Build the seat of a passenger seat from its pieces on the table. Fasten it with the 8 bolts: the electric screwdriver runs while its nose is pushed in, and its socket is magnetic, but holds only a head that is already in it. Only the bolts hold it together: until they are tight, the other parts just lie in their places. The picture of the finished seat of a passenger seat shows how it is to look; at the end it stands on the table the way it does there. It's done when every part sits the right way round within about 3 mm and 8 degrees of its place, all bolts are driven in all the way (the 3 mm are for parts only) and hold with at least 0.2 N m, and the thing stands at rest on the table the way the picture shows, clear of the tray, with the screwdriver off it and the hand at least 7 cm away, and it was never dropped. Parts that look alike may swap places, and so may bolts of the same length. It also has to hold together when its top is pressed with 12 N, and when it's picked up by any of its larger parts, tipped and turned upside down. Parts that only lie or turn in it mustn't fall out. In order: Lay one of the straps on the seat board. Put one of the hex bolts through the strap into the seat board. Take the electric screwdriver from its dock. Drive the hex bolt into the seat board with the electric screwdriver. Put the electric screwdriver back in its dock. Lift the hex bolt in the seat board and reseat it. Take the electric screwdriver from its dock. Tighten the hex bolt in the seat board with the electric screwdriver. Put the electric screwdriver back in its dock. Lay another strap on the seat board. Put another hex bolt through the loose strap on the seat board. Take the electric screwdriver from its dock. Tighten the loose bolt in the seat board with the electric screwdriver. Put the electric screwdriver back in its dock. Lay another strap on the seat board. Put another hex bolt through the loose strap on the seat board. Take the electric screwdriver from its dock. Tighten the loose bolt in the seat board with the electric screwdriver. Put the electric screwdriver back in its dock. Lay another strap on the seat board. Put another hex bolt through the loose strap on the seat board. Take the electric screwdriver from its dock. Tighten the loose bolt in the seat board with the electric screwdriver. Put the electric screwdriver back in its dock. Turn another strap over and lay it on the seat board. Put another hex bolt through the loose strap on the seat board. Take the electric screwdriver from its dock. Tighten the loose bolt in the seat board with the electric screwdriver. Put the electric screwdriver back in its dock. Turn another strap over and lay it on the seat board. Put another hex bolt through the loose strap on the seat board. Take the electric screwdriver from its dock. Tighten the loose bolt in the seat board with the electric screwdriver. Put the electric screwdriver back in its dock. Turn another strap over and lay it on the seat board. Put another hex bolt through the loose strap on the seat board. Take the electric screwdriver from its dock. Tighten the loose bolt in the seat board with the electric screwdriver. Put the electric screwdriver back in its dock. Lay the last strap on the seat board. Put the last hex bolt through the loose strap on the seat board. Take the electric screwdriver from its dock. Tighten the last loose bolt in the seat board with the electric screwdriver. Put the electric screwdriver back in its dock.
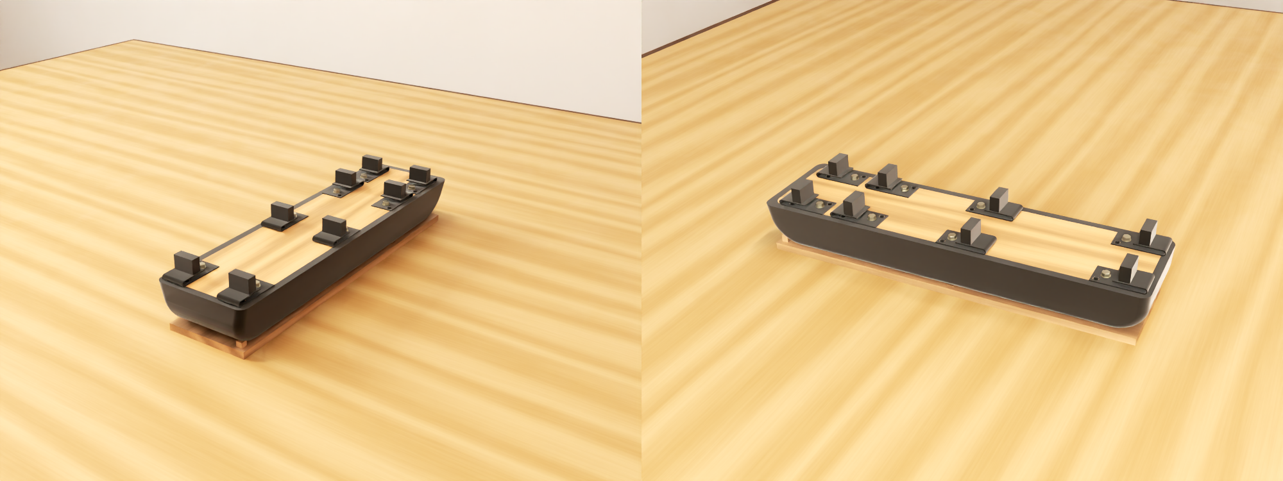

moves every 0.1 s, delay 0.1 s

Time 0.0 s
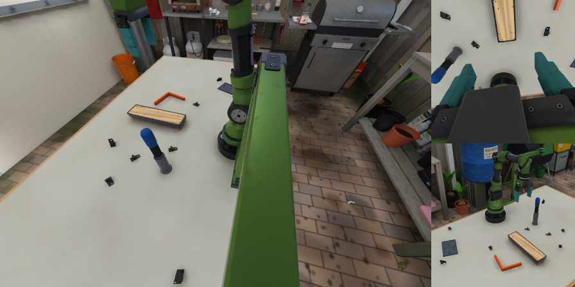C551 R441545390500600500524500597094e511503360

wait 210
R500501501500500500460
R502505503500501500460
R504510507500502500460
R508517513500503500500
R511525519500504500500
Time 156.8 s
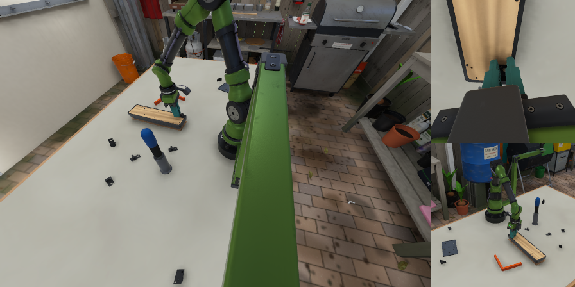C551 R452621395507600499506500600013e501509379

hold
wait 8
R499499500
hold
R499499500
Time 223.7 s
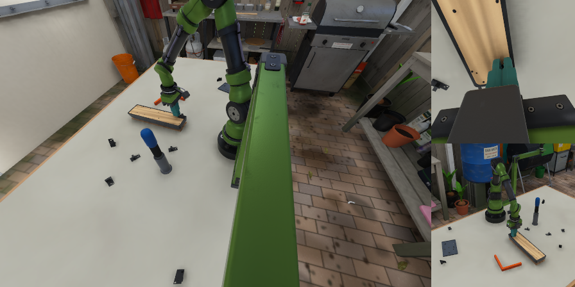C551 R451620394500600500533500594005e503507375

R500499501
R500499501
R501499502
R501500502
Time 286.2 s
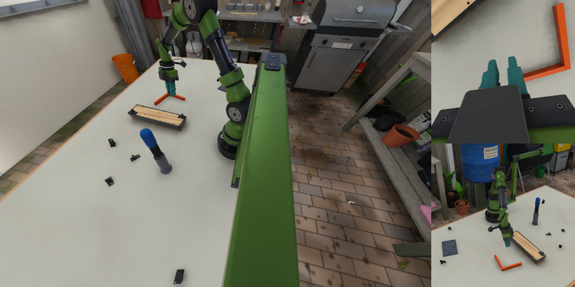C551 R443612429494599487427505568018e490516386

R547501525502509498500
R546502525502510498500
R545502526502510498500
R544503525502510497500
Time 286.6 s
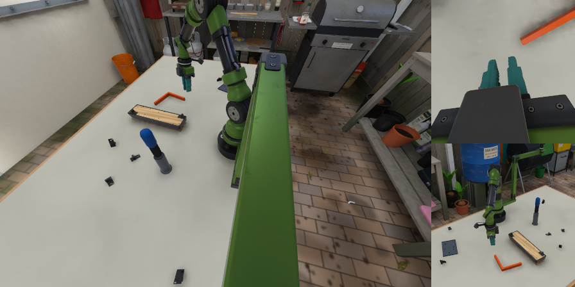C551 R464612440495599491438505578018e497514387

R544504526502510497500
R544505527502510498500
R544505527502510498500
R545506526502510498500
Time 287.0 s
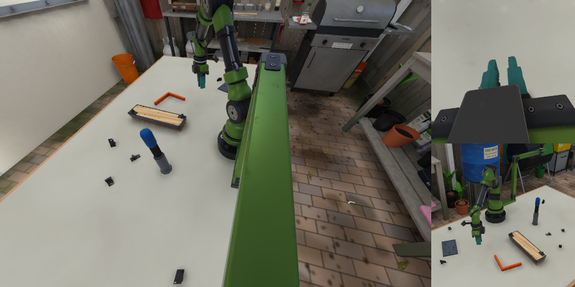C551 R483614451497600494451504587018e502514391

R545507526503510499500
R545507526503510499500
R543506523502510498500
R541506520502509498500e503509513
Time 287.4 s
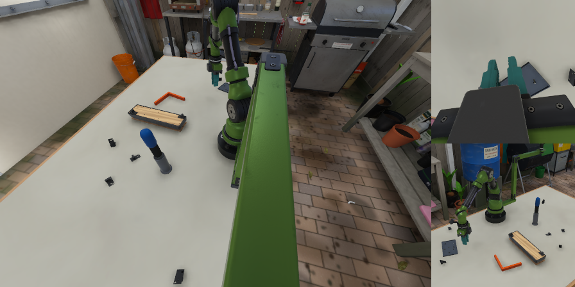C551 R503617462499600497465502593018e507517398

R534507516502507499500e497509511
R524507512502505499500e495508509
R515507507501504499500
R507507503501502500500
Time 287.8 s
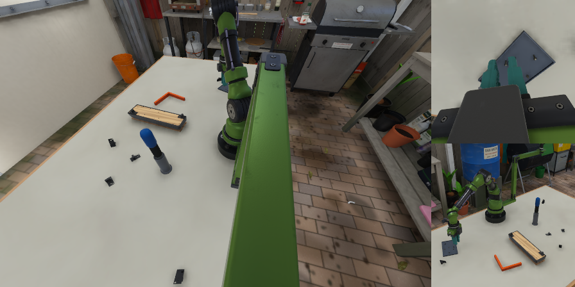C551 R516620468500600500474500597018e507521403

R503505501
hold
hold
hold
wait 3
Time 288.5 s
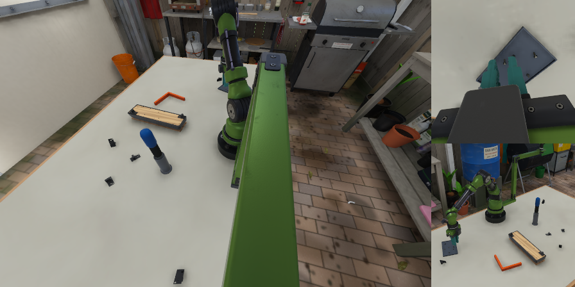C551 R517621468500600500475500597018e507521404

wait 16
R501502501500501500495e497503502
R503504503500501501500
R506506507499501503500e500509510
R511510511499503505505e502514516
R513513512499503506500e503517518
